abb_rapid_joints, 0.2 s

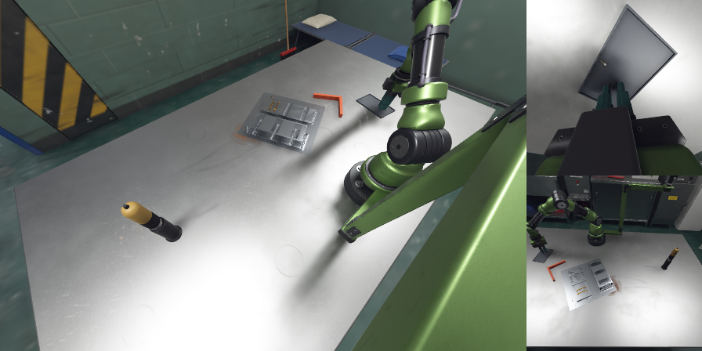R joints 36 45 -40 98 21 58 -142, 187 -409 20, 0 -1 -100, 57 -82 1, 13. Camera 31 455 531, 39 -35 -85, -66 -75 0
MoveAbsJ [36.3,45.4,-40.0,97.9,20.7,58.3,-142.5], vmax, fine, tool0;
g_MoveTo 13.4;

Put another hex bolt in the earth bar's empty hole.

MoveAbsJ [31.0,44.4,-43.9,98.1,16.1,58.9,-137.6], vmax, fine, tool0;
g_MoveTo 26.4;
